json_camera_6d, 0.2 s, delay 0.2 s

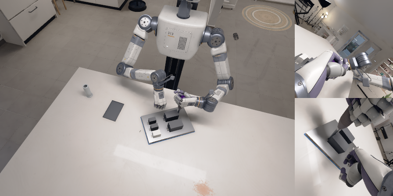R 73 46 1104, -23 45 86, 39 85 -34, 4, tips 18 33 107, 18 61 108, 6 43 74, -10 40 66, -21 39 60. L 160 -39 988, -69 -60 41, 72 -48 51, 0, tips 36 -65 102, 20 -37 69, 5 -35 70, -9 -30 67, -21 -28 66. Base. Camera 1784, 2 -56 -83
{"right": {"position": [0.073, 0.046, 1.104], "rotation": [0.892, -0.258, 0.372, 0.391, 0.854, -0.343], "gripper": 0.004, "thumb": [0.018, 0.033, 0.107], "index": [0.018, 0.061, 0.108], "middle": [0.006, 0.043, 0.074], "ring": [-0.010, 0.040, 0.066], "little": [-0.021, 0.039, 0.060]}, "left": {"position": [0.160, -0.039, 0.988], "rotation": [0.108, -0.643, -0.759, 0.718, -0.478, 0.507], "gripper": 0.000, "thumb": [0.036, -0.065, 0.102], "index": [0.020, -0.037, 0.069], "middle": [0.005, -0.035, 0.070], "ring": [-0.009, -0.030, 0.067], "little": [-0.021, -0.028, 0.066]}, "base": [0.000, 0.000, 0.000]}

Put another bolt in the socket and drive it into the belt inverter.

{"right": {"position": [0.073, 0.046, 1.105], "rotation": [0.892, -0.259, 0.372, 0.391, 0.854, -0.343], "gripper": 0.004, "thumb": [0.018, 0.034, 0.107], "index": [0.018, 0.060, 0.108], "middle": [0.006, 0.043, 0.075], "ring": [-0.010, 0.040, 0.067], "little": [-0.021, 0.039, 0.059]}, "left": {"position": [0.163, -0.037, 0.988], "rotation": [0.109, -0.640, -0.760, 0.717, -0.479, 0.506], "gripper": 0.000, "thumb": [0.035, -0.069, 0.100], "index": [0.021, -0.044, 0.056], "middle": [0.005, -0.043, 0.058], "ring": [-0.010, -0.042, 0.050], "little": [-0.022, -0.040, 0.046]}, "base": [0.000, 0.000, 0.000]}
